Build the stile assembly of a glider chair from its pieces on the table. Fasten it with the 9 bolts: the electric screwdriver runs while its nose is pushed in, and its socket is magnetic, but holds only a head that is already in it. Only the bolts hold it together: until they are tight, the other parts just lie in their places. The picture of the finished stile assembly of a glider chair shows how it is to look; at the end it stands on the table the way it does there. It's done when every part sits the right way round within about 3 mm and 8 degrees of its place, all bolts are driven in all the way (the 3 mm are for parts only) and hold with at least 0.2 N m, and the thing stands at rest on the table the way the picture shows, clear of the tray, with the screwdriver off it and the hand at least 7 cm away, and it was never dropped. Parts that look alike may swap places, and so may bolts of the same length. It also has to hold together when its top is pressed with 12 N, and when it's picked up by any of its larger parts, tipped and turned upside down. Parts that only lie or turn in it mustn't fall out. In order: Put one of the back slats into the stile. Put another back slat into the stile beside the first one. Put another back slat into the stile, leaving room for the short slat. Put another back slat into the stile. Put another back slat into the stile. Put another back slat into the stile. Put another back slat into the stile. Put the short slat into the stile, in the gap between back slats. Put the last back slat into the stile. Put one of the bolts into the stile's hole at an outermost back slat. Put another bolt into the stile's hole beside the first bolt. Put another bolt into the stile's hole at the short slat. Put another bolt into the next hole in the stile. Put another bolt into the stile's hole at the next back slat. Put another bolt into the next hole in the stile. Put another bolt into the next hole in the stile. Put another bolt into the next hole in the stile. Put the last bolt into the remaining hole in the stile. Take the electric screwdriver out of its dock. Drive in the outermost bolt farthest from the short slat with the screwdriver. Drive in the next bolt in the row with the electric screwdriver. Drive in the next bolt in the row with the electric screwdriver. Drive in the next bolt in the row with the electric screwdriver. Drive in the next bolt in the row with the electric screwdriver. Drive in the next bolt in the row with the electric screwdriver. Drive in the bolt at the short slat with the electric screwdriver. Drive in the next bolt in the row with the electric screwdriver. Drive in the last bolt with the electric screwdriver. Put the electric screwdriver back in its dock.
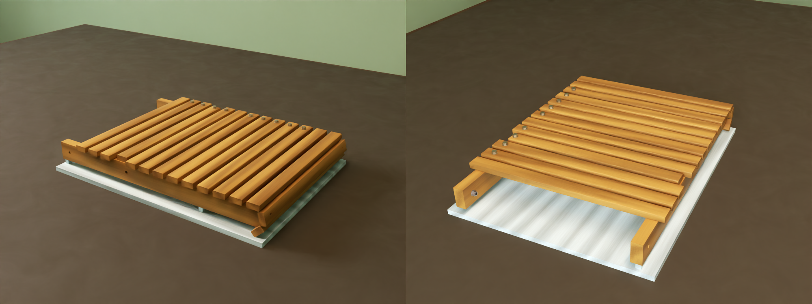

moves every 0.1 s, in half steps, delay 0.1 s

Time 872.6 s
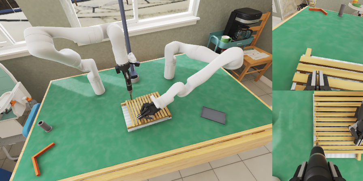C546 R478639402506600501529499404036e401552372 L493685361417549475463485592003e626607396

L485488496
L473490492
L471498492
R500508500 L477502493
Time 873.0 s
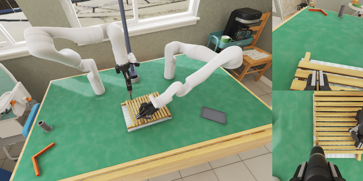C546 R478639402506600501529499404036e401552372 L489683360417550475463485592003e623605395

L488504497
L497508497
L498510499
R498508499 L500510500
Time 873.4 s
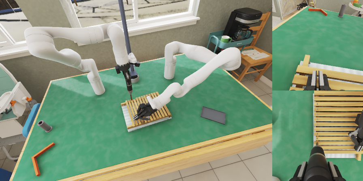C546 R478640402506600501529499404036e401552372 L487684359417550475463485592003e620605393

L502506501
L502506501
hold
hold
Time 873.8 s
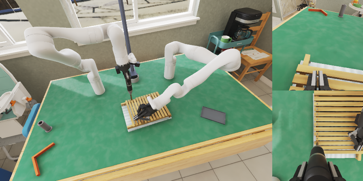C546 R478640402506600501529499404036e401552372 L487685359417549474463485592003e620607393

hold
hold
R498508499
hold
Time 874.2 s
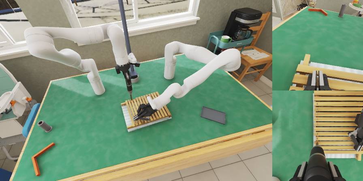C546 R478640402506600501529499404036e401552372 L487685359417549475463485592003e620607393

hold
hold
hold
hold
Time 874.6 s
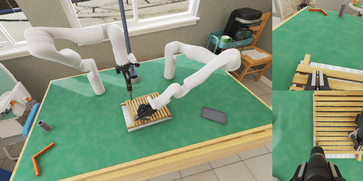C546 R478640402506600501529499404036e401552372 L487685359417549474463485592003e620607393

hold
hold
hold
hold
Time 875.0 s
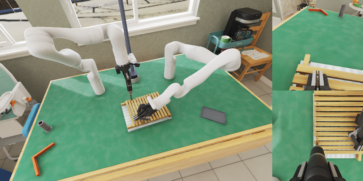C546 R478640402506600501529499404036e401552372 L487685359417549474463485592003e620607393

R498508499
hold
R500508500
hold
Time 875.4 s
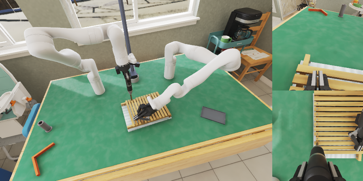C546 R478640402506600501529499404036e401552372 L487685359417549475463485592003e620607393

R498508499
hold
hold
hold
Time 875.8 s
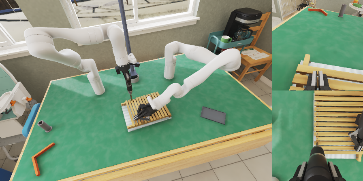C546 R478641402506600501530499404036e401552372 L487685359417549475463485592003e620607393

R500508500
hold
hold
hold
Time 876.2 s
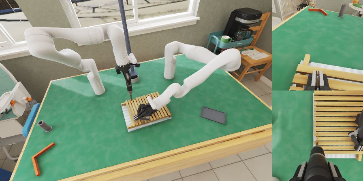C546 R478641402506600501529499404036e401552372 L487685359417549475463485592003e620607393

hold
hold
hold
hold
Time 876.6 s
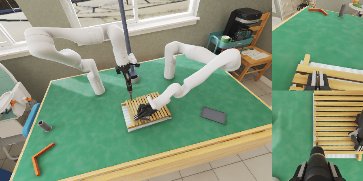C546 R478641402506600501529499404036e401552372 L487685359417549475463485592003e620607393

hold
hold
hold
hold
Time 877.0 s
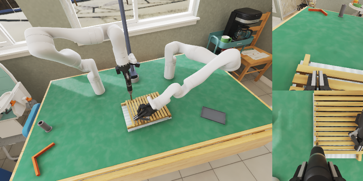C546 R478641402506600501529499404036e401552372 L487685359417549475463485592003e620607393

hold
hold
hold
hold
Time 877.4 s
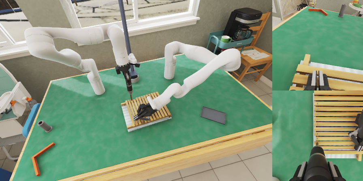C546 R478641402506600501529499404036e401552372 L487685359417549475463485592003e620607393

hold
hold
hold
hold
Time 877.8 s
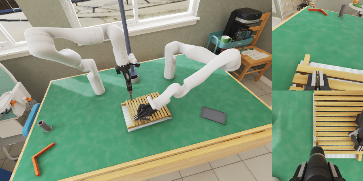C546 R478641402506600501529499404036e401552372 L487685359417549475463485592003e620607393

R498504499
R498498501
R498490501
R498484501
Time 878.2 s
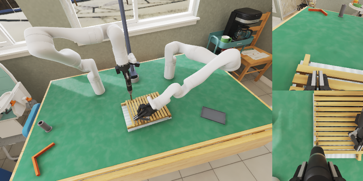C546 R478640402506600501529499404036e401552372 L487685359417549475463485592003e620607393

R496480499
R494476498
R489484495
R485492494
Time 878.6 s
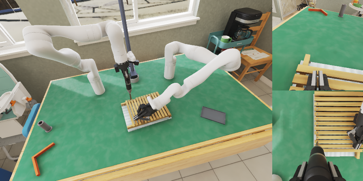C546 R477636402506600501529499404036e399551373 L487685359417549475463485592003e620607393

R481498495
R483504495
R488506497
R494506498e496508491
